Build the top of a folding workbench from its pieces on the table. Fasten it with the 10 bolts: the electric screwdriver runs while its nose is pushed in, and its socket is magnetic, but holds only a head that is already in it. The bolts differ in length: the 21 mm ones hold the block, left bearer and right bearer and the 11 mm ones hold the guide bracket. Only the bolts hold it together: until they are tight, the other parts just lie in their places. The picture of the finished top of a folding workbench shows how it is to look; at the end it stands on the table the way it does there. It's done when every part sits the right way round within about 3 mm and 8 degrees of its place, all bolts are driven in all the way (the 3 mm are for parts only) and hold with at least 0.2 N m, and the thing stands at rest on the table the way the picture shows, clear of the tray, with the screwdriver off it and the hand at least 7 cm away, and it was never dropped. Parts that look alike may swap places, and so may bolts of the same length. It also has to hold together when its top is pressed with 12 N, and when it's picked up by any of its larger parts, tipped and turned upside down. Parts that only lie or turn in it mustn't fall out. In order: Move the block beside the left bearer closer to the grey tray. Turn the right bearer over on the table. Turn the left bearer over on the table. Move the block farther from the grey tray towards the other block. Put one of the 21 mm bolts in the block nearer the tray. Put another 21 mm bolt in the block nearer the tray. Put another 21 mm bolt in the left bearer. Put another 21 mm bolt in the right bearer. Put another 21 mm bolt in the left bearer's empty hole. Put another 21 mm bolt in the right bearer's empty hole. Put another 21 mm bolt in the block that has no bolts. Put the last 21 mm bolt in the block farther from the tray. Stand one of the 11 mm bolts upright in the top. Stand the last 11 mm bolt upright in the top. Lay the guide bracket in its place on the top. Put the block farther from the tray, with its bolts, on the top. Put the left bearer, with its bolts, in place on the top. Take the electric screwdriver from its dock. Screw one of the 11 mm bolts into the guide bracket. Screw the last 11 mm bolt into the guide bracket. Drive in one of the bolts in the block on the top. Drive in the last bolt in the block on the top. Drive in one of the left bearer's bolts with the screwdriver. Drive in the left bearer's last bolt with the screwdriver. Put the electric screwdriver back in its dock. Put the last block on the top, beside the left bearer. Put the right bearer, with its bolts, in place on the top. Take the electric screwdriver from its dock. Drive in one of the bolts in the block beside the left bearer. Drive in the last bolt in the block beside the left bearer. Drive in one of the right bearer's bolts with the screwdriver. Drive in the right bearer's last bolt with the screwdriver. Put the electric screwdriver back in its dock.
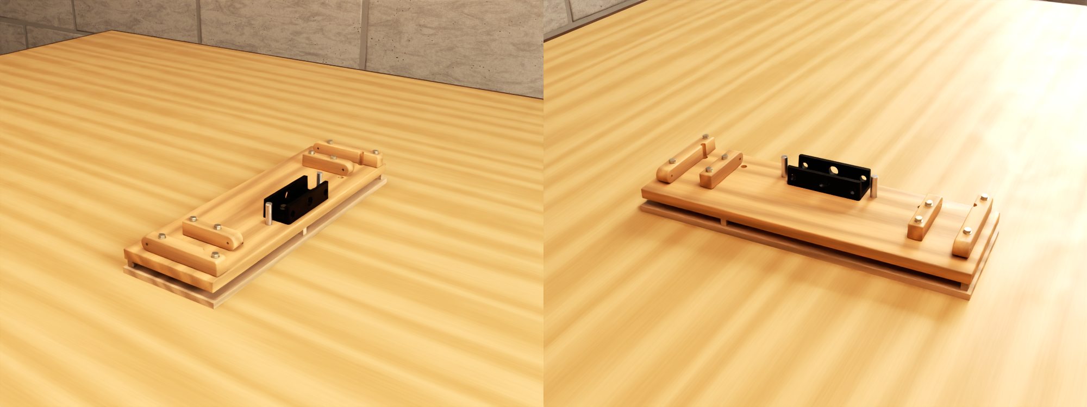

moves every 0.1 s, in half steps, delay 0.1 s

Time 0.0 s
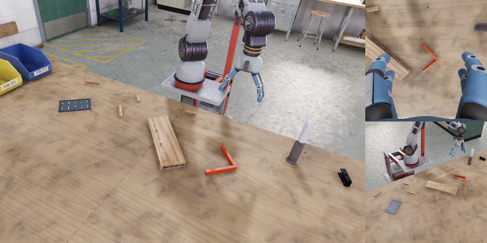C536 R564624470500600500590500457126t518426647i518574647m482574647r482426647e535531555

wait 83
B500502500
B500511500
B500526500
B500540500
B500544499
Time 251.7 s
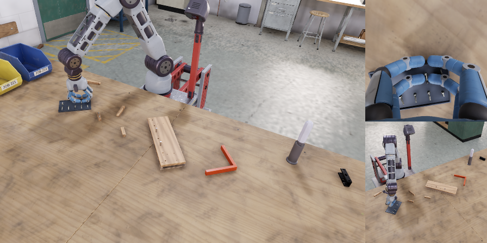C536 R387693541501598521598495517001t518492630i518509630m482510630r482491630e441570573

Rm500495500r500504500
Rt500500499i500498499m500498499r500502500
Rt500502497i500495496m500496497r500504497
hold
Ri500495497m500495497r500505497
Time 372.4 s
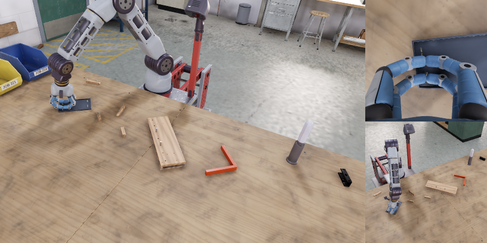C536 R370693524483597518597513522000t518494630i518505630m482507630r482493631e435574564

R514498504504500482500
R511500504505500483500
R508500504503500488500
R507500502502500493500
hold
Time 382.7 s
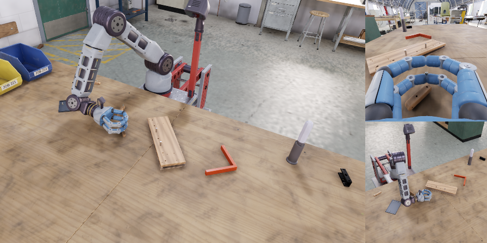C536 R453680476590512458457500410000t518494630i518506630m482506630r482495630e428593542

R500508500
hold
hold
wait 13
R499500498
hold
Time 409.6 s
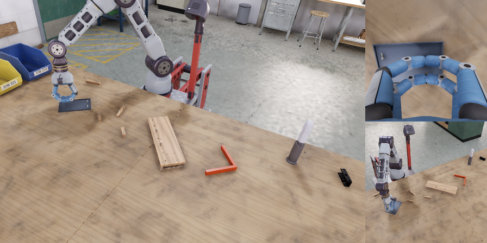C536 R374687525506598479404500473000t518493630i518505630m482506630r482494630e436571579

R548474477481486492500
R565472469474482490500
R574470464470478488500
R577472465469476486500
R577472462469476484500
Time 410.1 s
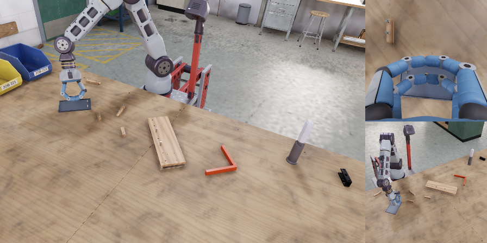C536 R389679517518590461409500458000t518493630i518505630m482506630r482494630e442567582

R576472458469476481500
R575476456471476480500t500504498i500494497m500495497r500505497
R575482459471476480500i500494496m500494497r500506497
R573486463471476477500t500505497i500493495m500493496r500507496
R574488464471474477500i500492495
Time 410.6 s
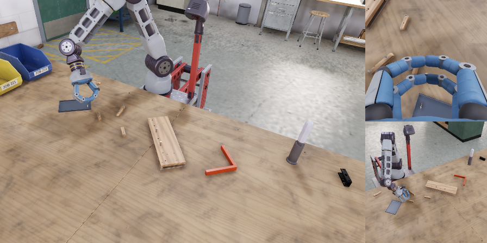C536 R409673506541573446420500440000t518493630i518505630m482506630r482494630e444566582

R573494463473474476500
R573502460475476474500
R573508460475476471500
R571512461476476470500
R569512461479474471500
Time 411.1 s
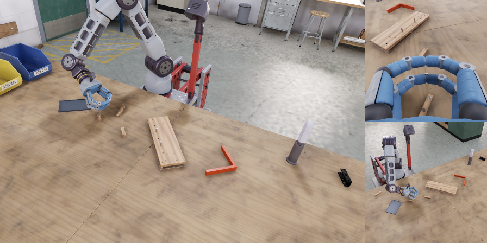C536 R429672496567547443436500423000t518494630i518505630m482506630r482494630e438571573

R567510459479474471500
R564510462482476471500
R558514464483480472500
R548518470487484477500
R535524477492488483500
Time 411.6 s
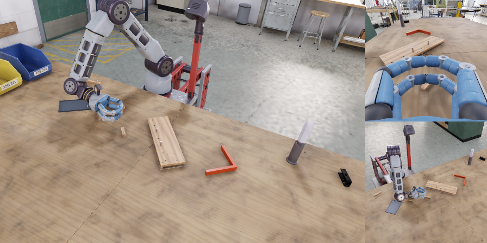C536 R446674486587519454453500412000t518494630i518505630m482506630r482494630e431583556

R522524485495492491500
R509520493
R500512497499500498500
hold
hold
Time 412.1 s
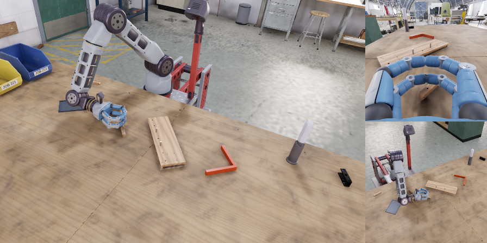C536 R450678483590512458457500410000t518494630i518505630m482506630r482494630e428591548

hold
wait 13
R500504500
R499508498
R500512497
R502516499
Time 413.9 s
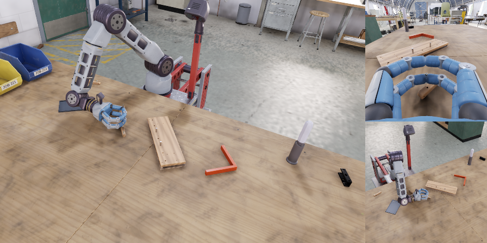C536 R450679483590512458457500410000t518494630i518505630m482506630r482494630e427591547

R503516500
R500514500
hold
hold
hold
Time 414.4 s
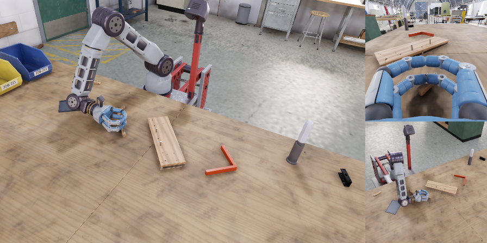C536 R450683483590512458457500410000t518494630i518505630m482506630r482494630e426594546

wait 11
R500502500
R500504500
R500504500
hold
hold
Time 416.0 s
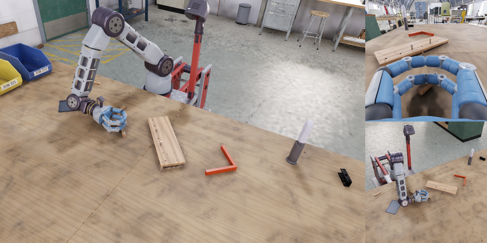C536 R450683483590512458457500410000t518494630i518505630m482506630r482494630e426594545

hold
hold
hold
hold
hold
hold
hold
hold
hold
hold
hold
R500504500
R500506500
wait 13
Ri500493496
Rt500500499i500499498m500499498r500502498
Rt500495500i500506500m500505500r500495500
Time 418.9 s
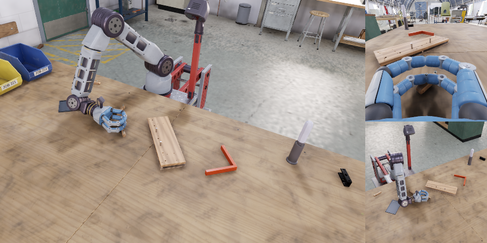C536 R450684483590512458457500410000t518494630i518505630m482506630r482494630e426594545

Rt500492501i500509501m500509501r500491501
hold
hold
hold
Ri500501500
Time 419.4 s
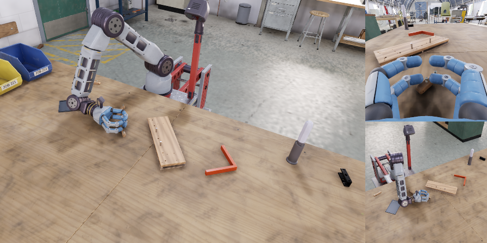C536 R450684483590512458457500410012t518486631i518513631m482514631r482486631e426594545

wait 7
R500498500
R500494500
R500484500
R498476501
R498474501
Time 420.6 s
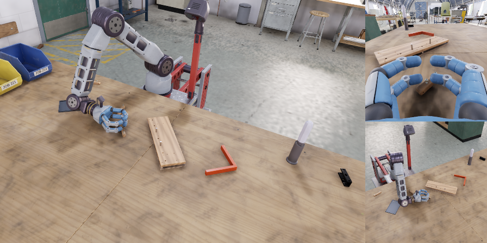C536 R450682483590512458457500410013t518485631i518514631m482515631r482485631e426593546

R500480500
R502488499
hold
hold
hold
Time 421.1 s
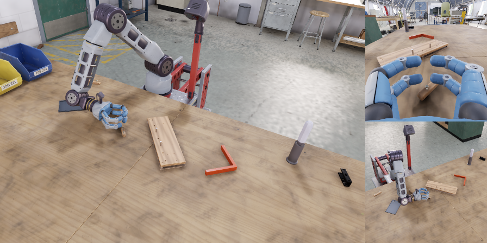C536 R450678483590512458457500410013t518485631i518514631m482515631r482485631e428591548

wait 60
Rt500501500i500499500m500499500r500501500
R498494501t500502499i500498499m500498499r500502499
R498486501t500504498i500495497m500495497r500505497
R493480508502502506500t500505497i500492496m500492496r500508496
R482478516504504512500t500505497i500493496m500492496r500508496
R471476531509506518500t500499501i500503502m500502502r500498502
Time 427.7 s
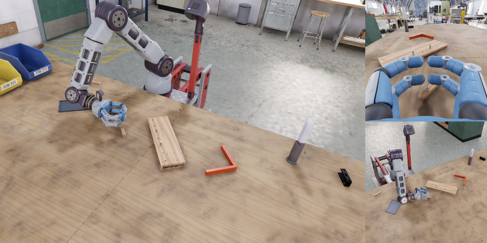C536 R449675484589515457456500410003t518490628i518509628m482509628r482491628e429589550

R458480544514510527500
R449484555519512534500
R441490564521512537500t500498501
R438494567523512538500t500499501
R435496567524514537500
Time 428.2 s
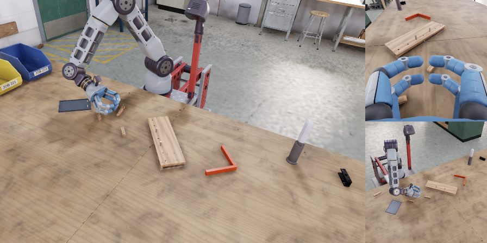C536 R436672498576544453448500415009t518488630i518513630m482512630r482488630e436575566

R434500565526514536500
R434506565529514536500
R436514561530512535500
R436522558530512532500
R436528558534512530500
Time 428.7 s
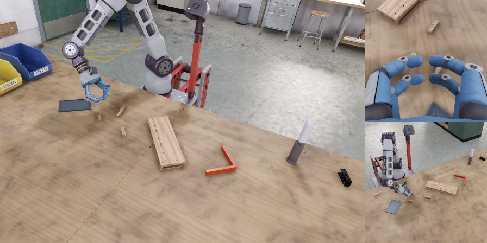C536 R419675515552576460437502422010t518487631i518513630m482512630r482488630e445566581

R434526562535512528500
R436530561535510528500
R439532558534510527500
R447534549530508522500
R459530538526506517500
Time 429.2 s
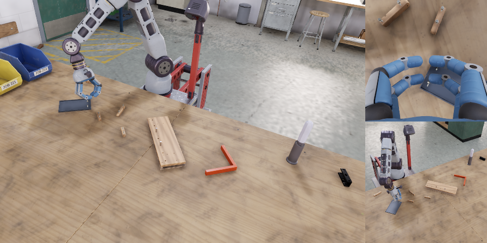C536 R402683532529594482428508431010t518487631i518513630m482512630r482488630e446565584

R473526524519504511500
R486518511509502505500
R494512505
R498504501501500502500
hold
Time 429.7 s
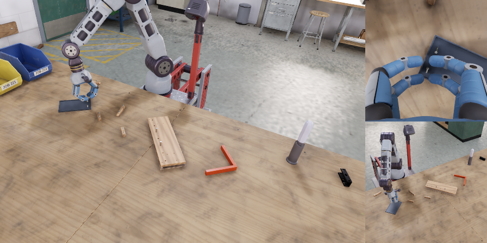C536 R396688537522597491426511434010t518487631i518513630m482512630r482488630e444567582

hold
hold
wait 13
R500502500500504500500
R500506497500510500500
R502510496500516500500
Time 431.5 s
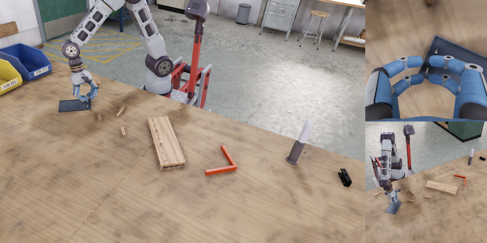C536 R396688536521597491425511435010t518487631i518513630m482512630r482488630e444567582

R501514494500522500500
R501514494500518500500
R500512497500510500500
R503508500
hold
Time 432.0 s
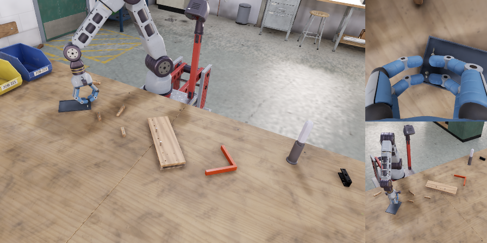C536 R397691535520597488417511446010t518487631i518513630m482512630r482488630e443567581

R500502500
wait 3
R500502500
R500506500e502510503
R500512500
R500510500
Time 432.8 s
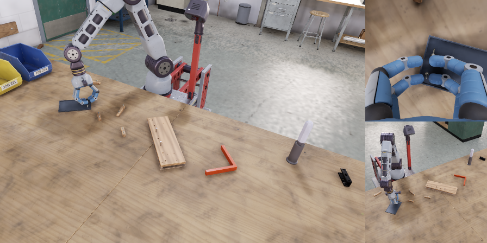C536 R397693535520597488417511446010t518487631i518513630m482512630r482488630e443569581

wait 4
Rm500501500r500499502
hold
Rt500502500i500499501m500499501r500500502
Rt500505500i500495500m500495500r500504501
Rt500505500i500495500
Rt500505500i500495500m500495500r500504501
Rt500504500i500495500m500495500r500505500
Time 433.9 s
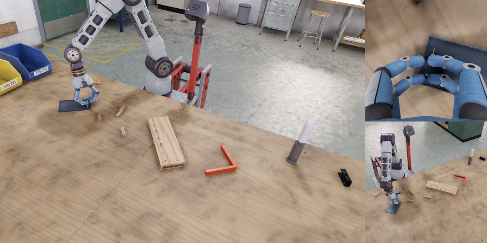C536 R396693535520597489417511446002t518491631i518509631m482509630r482491630e443569581

Rt500500499i500498499m500499499r500501499
Rt500502498i500495497m500496498r500505498
Rt500504497i500492495m500493496r500508496
Rt500505497m500492496r500508496
Rr500508495
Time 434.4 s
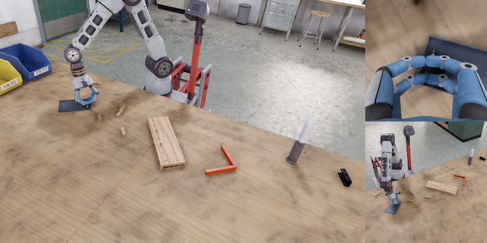C536 R396693535520597489417511446000t518494630i518506630m482507630r482493630e443569581

Ri500493496
hold
hold
R500496500
R500484500e502488503
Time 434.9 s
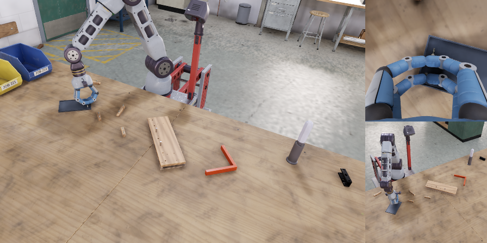C536 R397693535520597489417511446000t518494630i518505630m482507630r482493630e443569581

R500470500e501472502
R500466500e500466500
R500476500
hold
hold
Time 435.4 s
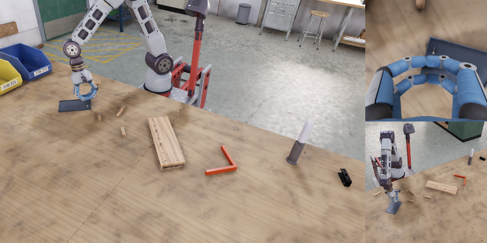C536 R397687535520597488417511446000t518494630i518505630m482507631r482493630e443563581

hold
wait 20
R502498499500498500500
R506492495500494500500
R521486488500482500500
R537484479498468501500
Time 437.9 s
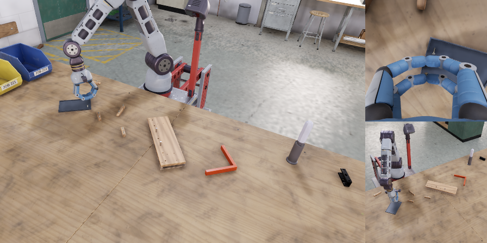C536 R397686535520597489418511444000t518494630i518505630m482507631r482493630e444563581

R552484469497454502500
R561486462497444502500
R568488457498438501500
R568490457498434501500
R569488458496434501500
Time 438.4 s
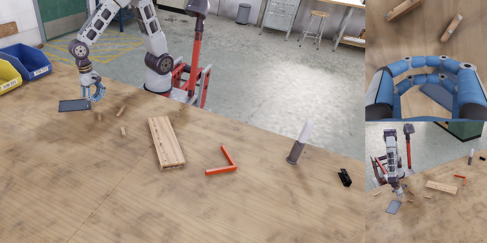C536 R411682527522598496448508415000t518494630i518505630m482507631r482493630e451562579

R569488461496434501500
R564488462497434500500
R560488460496434498500
R560488463496436498500
R564490465496436498500
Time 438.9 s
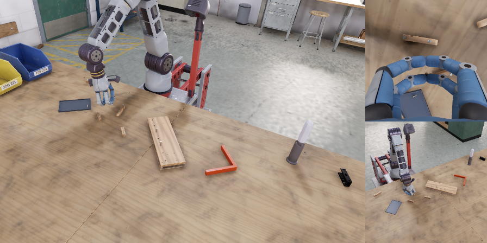C536 R428679516520598506506505400000t518494630i518505630m482507631r482493630e458561574

R565490466496434498500
R564490462496434498500
R561490462498434497500
R559494461498434497500
R556496458498436497500
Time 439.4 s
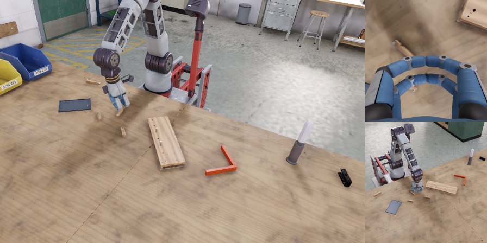C536 R444676507515598514562502422000t518494630i518505630m482507631r482493630e465561570

R557498452499436498500m500492495
R556502451499434498500
R555504454500434500500
R555504454500436500500
R556504448500436500500
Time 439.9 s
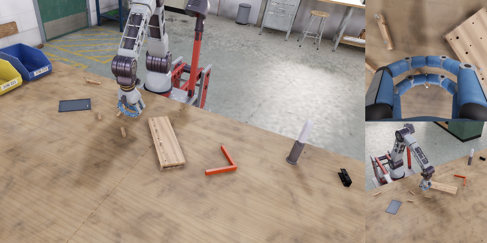C536 R460676493504598520597501477000t518494630i518505630m482507631r482493630e472565559

R557506447499434498500
R559508448500434500500
R559508448500434500500
R559508446500436500500
R557510447499436498500
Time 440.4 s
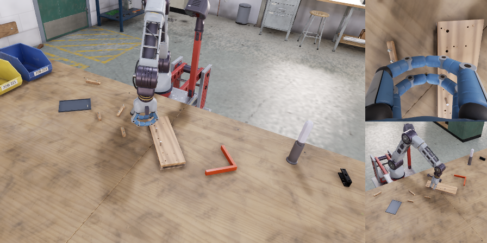C536 R473678481493598520595501530000t518494630i518505630m482507631r482493630e479569550

R559512448499434498500
R557510447500434500500
R557510442500436500500
R558510444500438500500
R560512450499440498500
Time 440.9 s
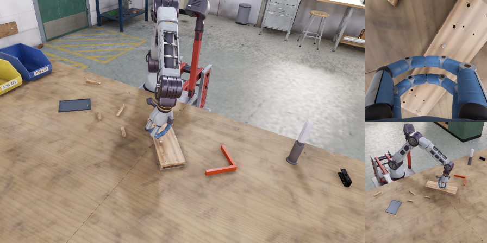C536 R488680466483598513562500579000t518494630i518505630m482507631r482493630e488576541

R549518459499452498500
R532524470499466498500
R516524482500480500500
R505518493
R502512499
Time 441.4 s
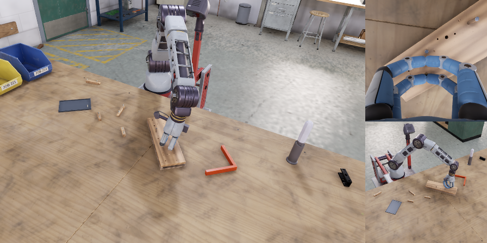C536 R498685456480598506527499596000t518494630i518505630m482507631r482493630e494582535

hold
hold
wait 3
R498500501
R498504504
R500510503
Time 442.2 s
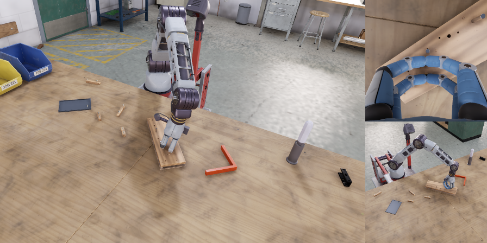C536 R499687456480598506527499596000t518494630i518505630m482507631r482493630e494582534

R500510500
R500506500
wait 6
Rt500502498i500496497m500495497r500505497
Rt500497500i500502499m500501499r500499499
Rt500493500i500507500m500506500r500494500
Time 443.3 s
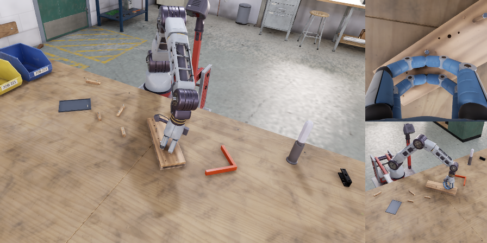C536 R498688456480598506527499596000t518494630i518505630m482507630r482493630e494583534

Rt500493501i500508501m500507501r500493501
hold
Ri500503501m500505501r500495501
Rm500504501r500496501
Rm500504501
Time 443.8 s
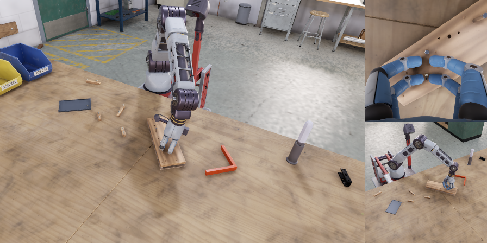C536 R498688456480598506527499596011t518486631i518513630m482512630r482487630e494583534

hold
hold
Rr500499502
Rm500501502
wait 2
R500502500
R498496501m500500501r500500501
R500490503500506503500
R500484503501516504500m500499500
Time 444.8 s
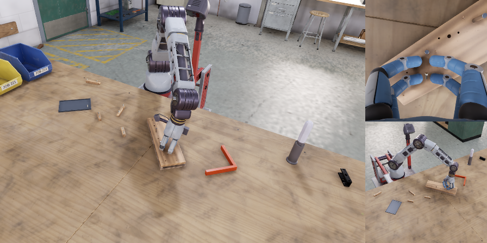C536 R498687456480598506527500596012t518486631i518513630m482515632r482485632e494582535

R502482503502528506500m500499499r500501499
R504486505503542508500m500499499
R503490508506552511500
R503492508507558512500
R505494506509560511500
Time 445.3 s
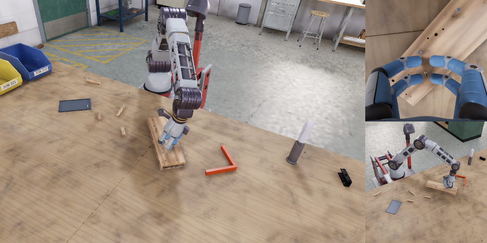C536 R499684458477596515554500584012t518486631i518513630m482514631r482486631e495584533

R505496506510560510500
R504496505512560508500
R505494503512562506500
R505496503512562506500
R506496501514560504500
